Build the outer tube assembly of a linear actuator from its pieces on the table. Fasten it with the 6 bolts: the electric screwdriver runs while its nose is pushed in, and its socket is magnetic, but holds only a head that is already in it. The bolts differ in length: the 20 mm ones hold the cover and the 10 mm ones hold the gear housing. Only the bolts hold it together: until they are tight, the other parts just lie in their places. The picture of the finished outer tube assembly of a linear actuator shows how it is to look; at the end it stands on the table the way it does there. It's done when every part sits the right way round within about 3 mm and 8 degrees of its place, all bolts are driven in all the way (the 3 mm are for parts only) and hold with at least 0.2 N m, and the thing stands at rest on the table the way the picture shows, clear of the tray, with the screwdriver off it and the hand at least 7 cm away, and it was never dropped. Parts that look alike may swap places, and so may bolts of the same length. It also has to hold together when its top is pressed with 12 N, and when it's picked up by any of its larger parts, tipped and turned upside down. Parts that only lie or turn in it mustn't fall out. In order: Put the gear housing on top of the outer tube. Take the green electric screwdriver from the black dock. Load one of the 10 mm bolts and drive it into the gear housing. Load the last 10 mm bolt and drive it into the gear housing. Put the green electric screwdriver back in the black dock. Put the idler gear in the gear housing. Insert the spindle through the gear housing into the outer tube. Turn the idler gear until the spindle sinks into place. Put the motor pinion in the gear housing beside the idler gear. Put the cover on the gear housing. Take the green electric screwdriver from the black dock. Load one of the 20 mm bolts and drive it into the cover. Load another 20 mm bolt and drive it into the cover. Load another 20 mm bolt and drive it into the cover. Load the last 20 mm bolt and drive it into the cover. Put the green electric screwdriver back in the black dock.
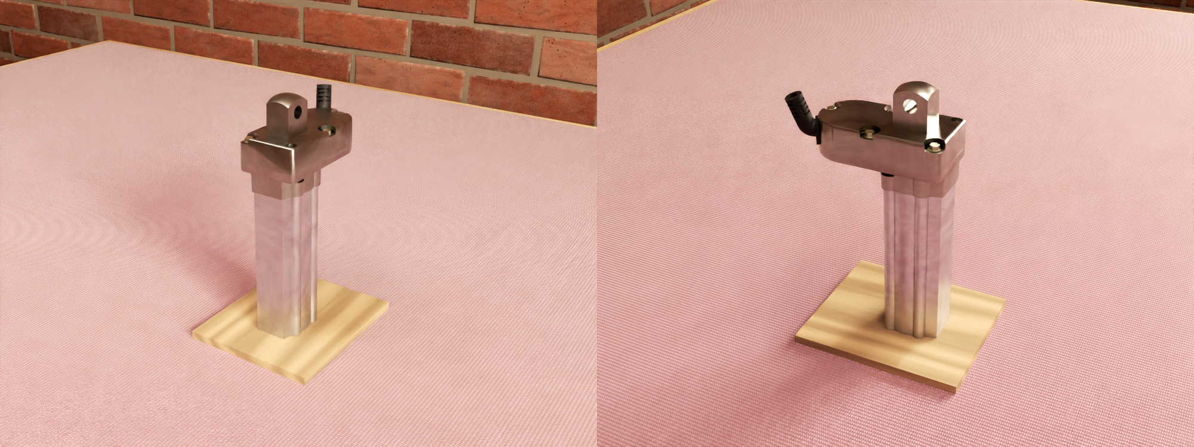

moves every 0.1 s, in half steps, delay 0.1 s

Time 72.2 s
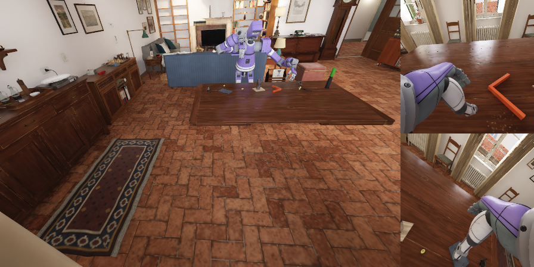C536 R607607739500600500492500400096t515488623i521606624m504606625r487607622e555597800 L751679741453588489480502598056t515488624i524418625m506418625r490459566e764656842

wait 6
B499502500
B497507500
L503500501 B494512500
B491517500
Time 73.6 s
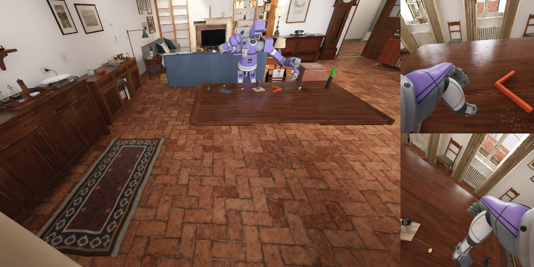C536 R617607743500600500492500400096t515488623i521606624m504606625r487607622e565597804 L761679745453588489480502598056t515488624i524418625m506418625r490459566e774656846

B483534500
B482536500
B481537500
B481537500
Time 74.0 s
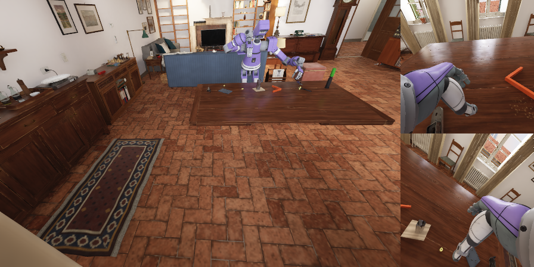C536 R632608749500600500492500400096t515488623i521606624m504606625r487607622e580597810 L776679751453588489480502598056t515488624i524418625m506418625r490459566e789656852

B481538500
B482537500
B483535500
B484533500
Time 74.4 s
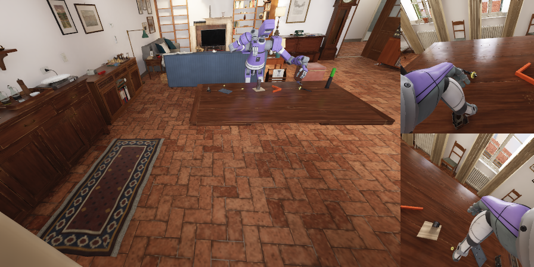C536 R649607756500600500492500400096t515488623i521606624m504606625r487607622e597597817 L793679758453588489480502598056t515488624i524418625m506418625r490459566e806656859

B485530500
B486527500
B488524500
B491519500
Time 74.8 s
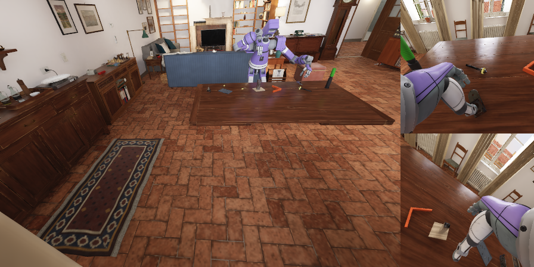C536 R663607762500600500492500400096t515488623i521606624m504606625r487607622e611597822 L807679763453588489480502598056t515488624i524418625m506418625r490459566e820656865

B493514500
B495509500
B497505500
hold
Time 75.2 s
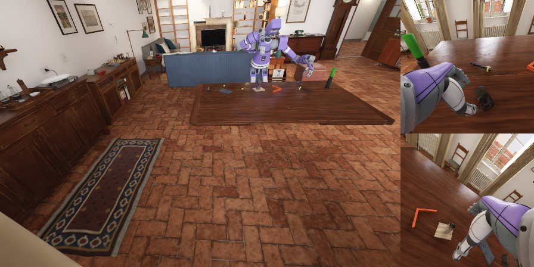C536 R670607764500600500492500400096t515488623i521606624m504606625r487607622e617597825 L813679766453588489480502598056t515488624i524418625m506418625r490459566e826656867

hold
hold
hold
hold
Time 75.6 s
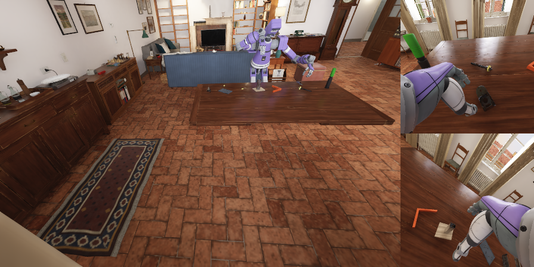C536 R670608764500600500492500400096t515488623i521606624m504606625r487607622e618597825 L814679766453588489480502598056t515488624i524418625m506418625r490459566e827656867

hold
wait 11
L497504499
L493514499
L486524498
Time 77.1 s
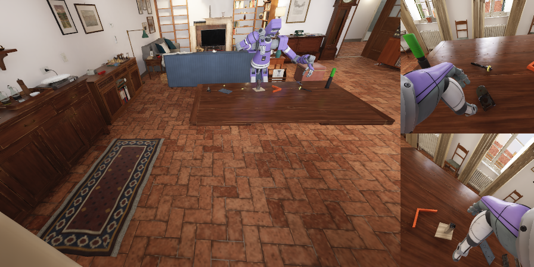C536 R670607764500600500492500400096t515488623i521606624m504606625r487607622e618597825 L814679766453588489480502598056t515488624i524418625m506418625r490459566e827656867

L481534498
L479538497
L481534498
L487524500
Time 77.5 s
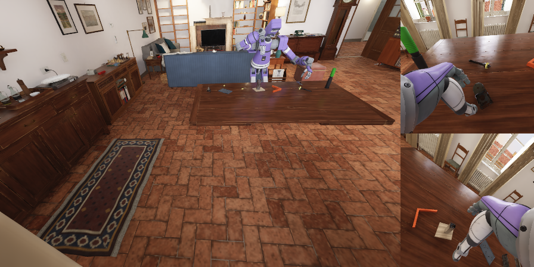C536 R670607764500600500492500400096t515488623i521606624m504606625r487607622e618597825 L810685766453588489480502598056t515488624i524418625m506418625r490459566e824659868

L494512501
hold
hold
hold
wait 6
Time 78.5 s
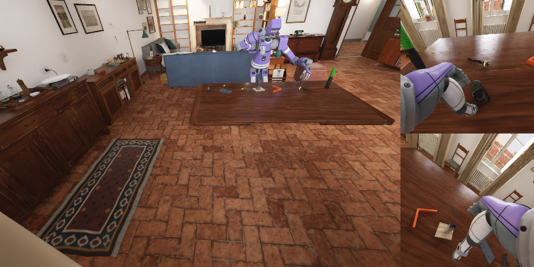C536 R670607764500600500492500400096t515488623i521606624m504606625r487607622e618597825 L809689766453588489480502598056t515488624i524418625m506418625r490459566e823660868

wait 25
L495504498
L479514495503500501500
L468524494
L468530494503500501500
L471532496
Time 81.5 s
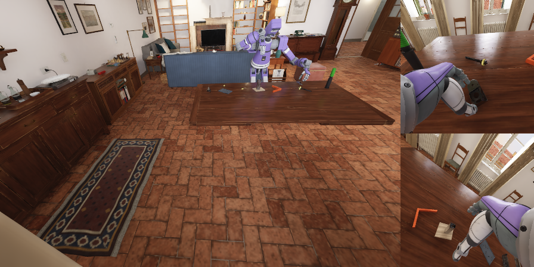C536 R670607764500600500492500400096t515488623i521606624m504606625r487607622e618597825 L806691765453588490480501598056t515488624i524418625m506418625r490459566e821662867

L481528498
L490518498
hold
hold
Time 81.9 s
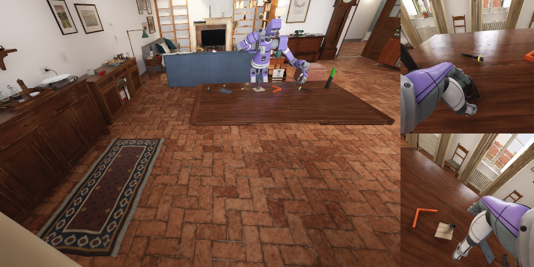C536 R670607764500600500492500400096t515488623i521606624m504606625r487607622e618597825 L800697764453588491480500598056t515488624i524418625m506418625r490459566e819664867

L500500500t500497500i500502500m500501500
Lt500494500i500505500m500505500
hold
Lt500495500i500505500m500505500
Lt500496500i500505500m500505500
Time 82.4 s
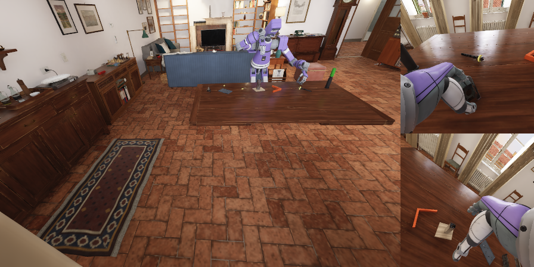C536 R670607764500600500492500400096t515488623i521606624m504606625r487607622e618597825 L800697764453588491480500598046t515483624i524422625m506422625r490459566e819664867

Li500505500m500505500
Lt500497500i500505500m500505500
Lt500496500i500505500m500505500
Lt500499500i499500500m500501500
Lt500493499i499502500m500502499r500500498
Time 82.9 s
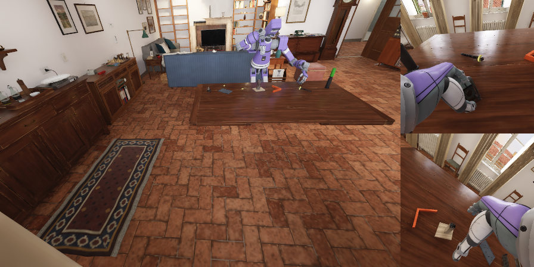C536 R670607764500600500492500400096t515488623i521606624m504606625r487607622e618597825 L800697764453588491480500598038t515481624i524427625m506427625r490459566e819664867

Lt501488497i499505499m500504498r500500497
Lt501486497i499507499m500506498
Lt501486497i499508498m500508498r500500497
Lr500500497
hold
Li500507499r500500497
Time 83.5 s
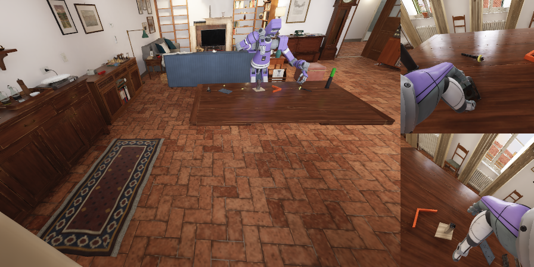C536 R670607764500600500492500400096t515488623i521606624m504606625r487607622e618597825 L800697764453588491480500598036t515479624i523428625m506428625r490459562e819664867

hold
Lr500499497
Lr500499497
hold
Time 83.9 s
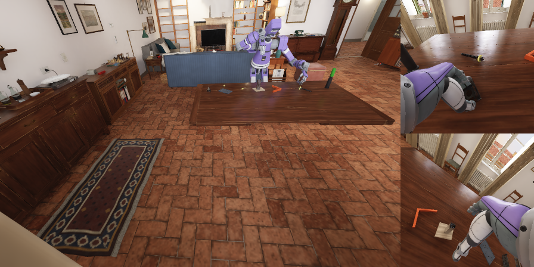C536 R670607764500600500492500400096t515488623i521606624m504606625r487607622e618597825 L800697764453588491480500598036t516479624i524428625m506428625r490459559e819664867

Lr499499498
hold
Lr500499499
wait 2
Ri501500500r500489501
Ri502500500m501500500r500458494
Rm502500500r502436467
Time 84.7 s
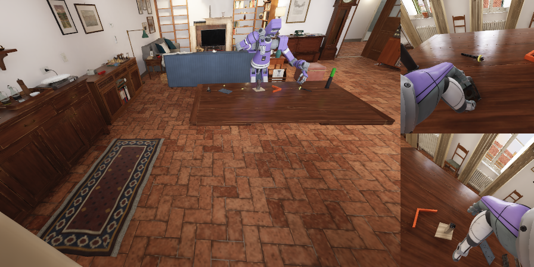C536 R670607764500600500492500400096t515488623i521606624m504606625r487604622e618597825 L800697764453588491480500598036t516479624i524428625m506428625r490457556e819664867

Ri502500500r503449447
Rr502477457
Rr501496479
Rr500499493
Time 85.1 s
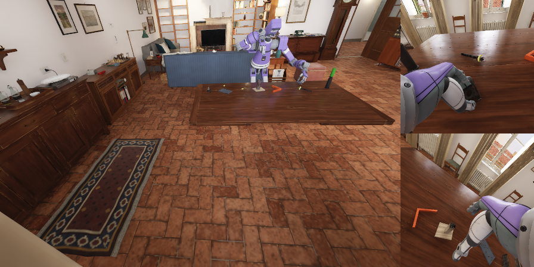C536 R670607764500600500492500400096t515488623i524605624m506606625r490540575e618597825 L800697764453588491480500598036t516479624i524428625m506428625r490457556e819664867

Rr500500495
Rr500501496
hold
hold
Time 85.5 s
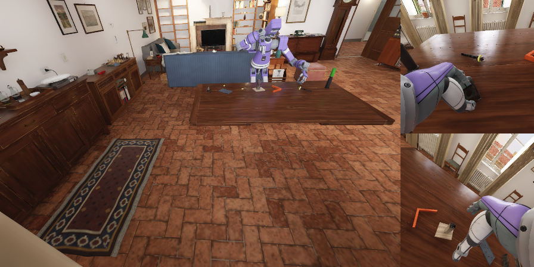C536 R670607764500600500492500400096t515488623i524605624m506606625r490540567e618597825 L800697764453588491480500598036t516479624i524428625m506428625r490457556e819664867

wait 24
Rt500503501i500494501m500497500 L500498500
R501504497504502494500t500508501i500489501m500492500 L500484500
R501510497508504489500t500512501i500486501m500488500 L500466500
R502516495512508483500t500512500i500488500m500488500 L496442500
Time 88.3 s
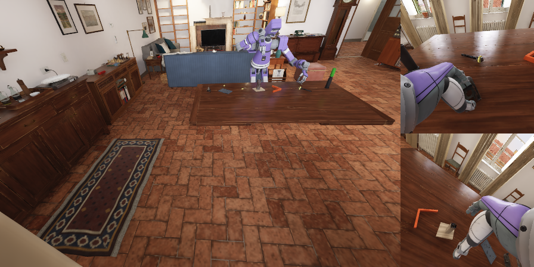C536 R671608764503600501491502400090t515493624i524597626m506601625r490540566e618598825 L800695764453588491480500598036t516479624i524428625m506428625r490457556e819664867

R504522494515510477500t500511500i500496500m500488500 L489426501497502504500
R505526491520512472500t500505500i500496500m500495500 L466424499492504511500
R505528491521512470500t500506500i500497500m501495500 L438436501486504518500
R505530491521512470500t500505500i500498500m500499500 L421448503483506524500
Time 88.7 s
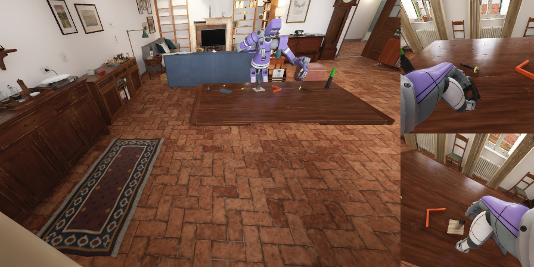C536 R672613763521597513485516403068t515505624i524588626m506589625r490540566e618601825 L795680764448585488482503598036t516479624i524428625m506428625r490457556e822661865

R503530492519512471500t500517499i499494500m500493499r500500498 L417456503480506528500
R507530492519512471500t501527497i499487499m500487498r500500497 L411460501478506529500
R507530492519514471500t500497500i500499500m500499500r500500501 L411462501480506528500
R505530493521514470500i501504500r500500502 L411464501480506528500e446538500
